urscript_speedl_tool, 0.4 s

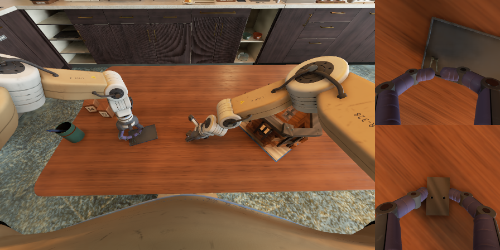R 21 579 337, -34 87 35, 71 0 71, 27, tips 0 -21 145, 0 22 146. L -280 565 316, -12 99 -8, 80 14 59, 7, tips 0 12 130, 0 -11 131. Base. Head 0 55. Camera 597, 0 82 57, 100 0 0

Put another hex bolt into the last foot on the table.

speedl(in_tool([-0.002, 0.000, 0.003, 0.00, 0.00, 0.00]), a=5) # right
rq_move(231) # right
set_thumb([0.000, 0.000, 0.000]) # right
set_index([0.000, 0.000, 0.000]) # right
speedl(in_tool([-0.005, -0.001, 0.007, 0.00, 0.00, 0.02]), a=5) # left
rq_move(241) # left
set_thumb([0.000, 0.000, 0.000]) # left
set_index([0.000, 0.000, 0.000]) # left
set_base([0.000, 0.000, 0.000])
set_head([0.00, 0.00])
